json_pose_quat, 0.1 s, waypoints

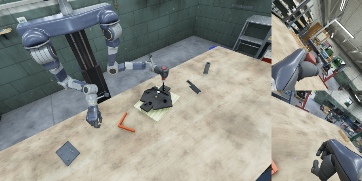R 379 -116 118, 15 2 -99, 84 -52 12, 5, tips 18 33 106, 18 61 108, 6 44 74, -10 40 66, -21 39 59. L 374 410 261, 82 -57 9, -56 -82 -11, 0, tips 37 -65 102, 20 -34 73, 6 -33 72, -9 -29 67, -20 -28 66. Base. Camera 941 -76 829, -67 30 -68, 50 86 -12
{"right": {"position": [0.379, -0.116, 0.118], "rotation": [0.029, 0.870, 0.487, 0.071], "gripper": 0.005, "thumb": [0.018, 0.033, 0.106], "index": [0.018, 0.061, 0.108], "middle": [0.006, 0.044, 0.074], "ring": [-0.010, 0.040, 0.066], "little": [-0.021, 0.039, 0.059]}, "left": {"position": [0.374, 0.410, 0.261], "rotation": [0.182, 0.632, -0.235, 0.716], "gripper": 0.000, "thumb": [0.037, -0.065, 0.102], "index": [0.020, -0.034, 0.073], "middle": [0.006, -0.033, 0.072], "ring": [-0.009, -0.029, 0.067], "little": [-0.020, -0.028, 0.066]}, "base": [0.000, 0.000, 0.000]}

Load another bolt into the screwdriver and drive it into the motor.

{"right": {"position": [0.387, -0.213, 0.115], "rotation": [0.037, 0.922, 0.375, 0.085], "thumb": [0.018, 0.032, 0.106], "middle": [0.006, 0.043, 0.073], "ring": [-0.010, 0.040, 0.065]}, "left": {"position": [0.374, 0.410, 0.256], "rotation": [0.185, 0.630, -0.233, 0.717], "gripper": 0.001, "thumb": [0.034, -0.074, 0.096], "index": [0.022, -0.043, 0.054], "middle": [0.006, -0.044, 0.054], "ring": [-0.011, -0.043, 0.054], "little": [-0.022, -0.039, 0.047]}}
